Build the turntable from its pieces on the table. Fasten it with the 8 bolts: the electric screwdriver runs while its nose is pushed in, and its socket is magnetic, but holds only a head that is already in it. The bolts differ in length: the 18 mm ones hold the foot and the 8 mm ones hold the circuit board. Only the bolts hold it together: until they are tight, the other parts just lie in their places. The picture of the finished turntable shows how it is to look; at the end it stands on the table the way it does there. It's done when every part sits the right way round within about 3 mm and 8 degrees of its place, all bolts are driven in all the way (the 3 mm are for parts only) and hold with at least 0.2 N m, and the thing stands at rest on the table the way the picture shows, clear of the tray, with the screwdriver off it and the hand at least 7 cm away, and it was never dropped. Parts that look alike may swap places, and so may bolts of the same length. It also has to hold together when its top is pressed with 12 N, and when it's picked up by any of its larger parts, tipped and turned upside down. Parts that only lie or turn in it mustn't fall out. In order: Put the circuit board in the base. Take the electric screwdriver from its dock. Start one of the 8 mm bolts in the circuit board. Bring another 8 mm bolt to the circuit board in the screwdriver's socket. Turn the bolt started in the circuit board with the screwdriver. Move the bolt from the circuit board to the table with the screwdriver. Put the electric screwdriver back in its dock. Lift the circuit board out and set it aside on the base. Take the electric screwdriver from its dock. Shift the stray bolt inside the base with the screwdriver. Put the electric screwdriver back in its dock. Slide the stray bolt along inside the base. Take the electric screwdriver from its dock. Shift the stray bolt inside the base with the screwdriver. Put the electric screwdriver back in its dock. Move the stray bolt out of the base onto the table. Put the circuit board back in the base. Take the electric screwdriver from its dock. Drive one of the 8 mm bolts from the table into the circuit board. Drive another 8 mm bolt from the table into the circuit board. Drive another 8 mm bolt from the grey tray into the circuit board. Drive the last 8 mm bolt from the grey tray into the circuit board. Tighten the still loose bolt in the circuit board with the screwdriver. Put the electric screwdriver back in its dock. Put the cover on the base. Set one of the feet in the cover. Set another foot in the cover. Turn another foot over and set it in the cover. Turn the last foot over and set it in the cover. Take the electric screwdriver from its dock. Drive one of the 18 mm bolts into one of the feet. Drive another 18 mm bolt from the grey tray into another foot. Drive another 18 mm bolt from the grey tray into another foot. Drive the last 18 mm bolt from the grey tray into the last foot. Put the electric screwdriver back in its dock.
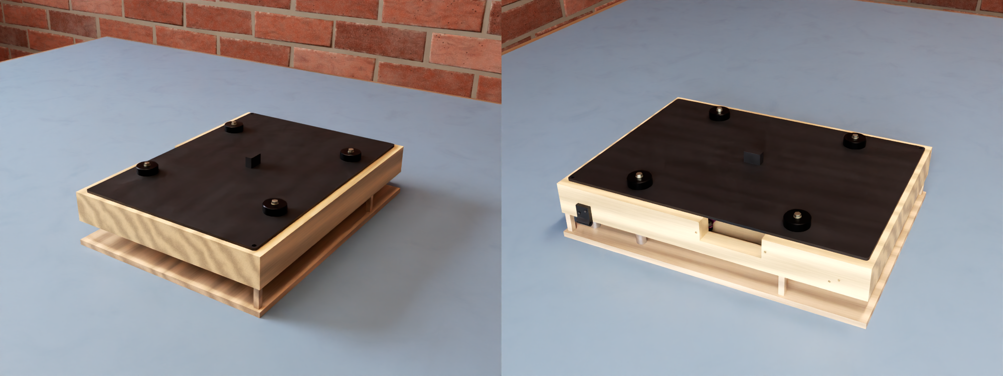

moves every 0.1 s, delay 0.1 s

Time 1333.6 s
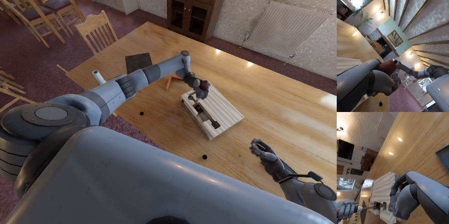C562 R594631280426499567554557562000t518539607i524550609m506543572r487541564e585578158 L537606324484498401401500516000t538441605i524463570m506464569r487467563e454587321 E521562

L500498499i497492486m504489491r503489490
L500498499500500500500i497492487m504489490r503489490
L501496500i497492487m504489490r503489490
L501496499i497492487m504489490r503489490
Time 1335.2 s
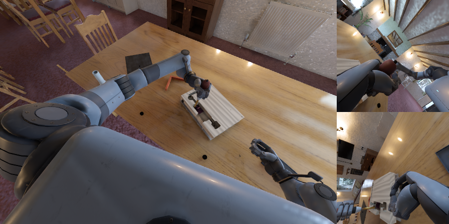C562 R594631280426499567554557562000t518539607i524550609m506543572r487541564e585578158 L537604323484497401401500516000t538441605i524463570m506464569r487467563e453587321 E521562

Li497492487m504489490r503489490
Li497492487m504489490r503489490
Li497492487m504489490r503489490
Li497492487m504489490r503489490
Li497492487m504489490r503489490
Li497492487m504489490r503489490
Li497492487m504489491r503489490
Li497492487m504489491r503489490
Li497492487m504489490r503489490
Li497492486m504489490r503489490
Li497492486m504489490r503489490
Li497492487m504489490r503489490
Li497492487m504489490r503489490
Li497492487m504489490r503489490
Li497492487m504489490r503489490
Li497492487m504489490r503489490
Li497492487m504489491r503489490
Li497492487m504489491r503489490
Li497492486m504489490r503489490
Li497492486m504489490r503489490
Li497492487m504489490r503489490
Li497492487m504489490r503489490
Li497492487m504489490r503489490
Li497492487m504489490r503489490
Li497492487m504489490r503489490
Li497492487m504489490r503489490
Li497492487m504489491r503489490
Li497492487m504489491r503489490
Li497492486m504489490r503489490
Li497492486m504489490r503489490
Li497492487m504489490r503489490
Li497492487m504489490r503489491
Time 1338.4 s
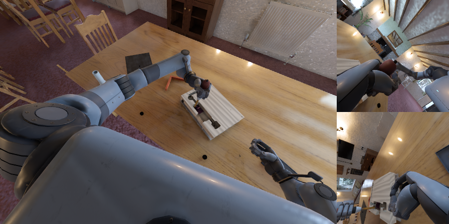C562 R594631280426499567554557562000t518539607i524550609m506543572r487541564e585578158 L537604323484497401401500516000t538441605i524463570m506464569r487467563e453587321 E521562

Li497492487m504489490r503489491
Li497492487m504489490r503489490
Li497492486m504489490r503489490
Li497492486m504489490r503489490
Li497492487m504489490r503489490
Li497492487m504489490r503489490
Li497492487m504489490r503489490
Li497492487m504489490r503489490
Li497492487m504489491r503489490
Li497492487m504489491r503489490
Li497492486m504489490r503489490
Li497492486m504489490r503489490
Li497492487m504489490r503489490
Li497492487m504489490r503489490
Li497492487m504489490r503489490
Li497492487m504489490r503489490
Li497492487m504489490r503489490
Li497492487m504489490r503489490
Li497492487m504489490r503489490
Li497492487m504489491r503489490
Li497492486m504489491r503489490
Li497492486m504489490r503489490
Li497492487m504489490r503489490
Li497492487m504489490r503489490
Li497492487m504489490r503489490
Li497492487m504489490r503489490
Li497492487m504489490r503489490
Li497492487m504489490r503489490
Li497492486m504489490r503489490
Li497492486m504489490r503489490
Li497492487m504489491r503489490
Li497492487m504489491r503489490
Li497492487m504489490r503489490
Li497492486m504489490r503489490
Li497492486m504489490r503489490
Li497492487m504489490r503489490
Li497492487m504489490r503489491
Li497492487m504489490r503489491
Li497492487m504489490r503489490
Li497492487m504489490r503489490
Li497492487m504489490r503489490
Li497492487m504489490r503489490
Li497492487m504489490r503489490
Li497492487m504489490r503489490
Li497492486m504489491r503489490
Li497492486m504489491r503489490
Li497492487m504489490r503489490
Li497492487m504489490r503489490
Li497492487m504489490r503489490
Li497492487m504489490r503489490
Li497492487m504489490r503489490
Li497492486m504489490r503489490
Li497492486m504489490r503489490
Li497492487m504489490r503489490
Li497492487m504489490r503489490
Li497492487m504489491r503489490
Li497492487m504489491r503489490
Li497492487m504489490r503489490
Li497492486m504489490r503489490
Li497492486m504489490r503489490
Li497492487m504489490r503489490
Li497492487m504489490r503489490
